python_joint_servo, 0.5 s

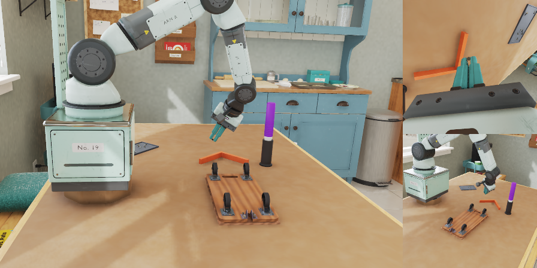R joints -5 53 17 104 28 39 -73, 380 213 108, -33 44 -84, -83 29 48, 6. Camera 144 -1026 453, 14 95 -26, 99 -14 4
arm.servo_j([-0.081, 0.933, 0.305, 1.822, 0.486, 0.676, -1.278])
arm.gripper.move(0.006)

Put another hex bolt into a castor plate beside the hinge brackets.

arm.servo_j([-0.024, 0.844, 0.086, 1.894, 0.635, 0.639, -0.940])
arm.gripper.move(0.000)
